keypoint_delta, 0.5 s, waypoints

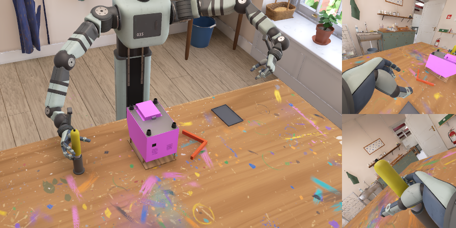R -285 1072 1084, 88 -1 -47, -47 -2 -88, 81, tips 13 -8 104, 17 85 106, 3 87 105, -11 87 103. L 447 929 1469, -78 61 -14, -17 0 99, 34, tips 12 -7 104, 12 -71 105, 6 -36 63, -8 -34 55. Base. Camera 1218, 4 63 78, 100 -7 0

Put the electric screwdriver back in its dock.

R438499533499500501499500501t500500500i500501500m500499500r500499500 L499499500501501496500501505t500500500i500500500m500500500r500500500 B500500500
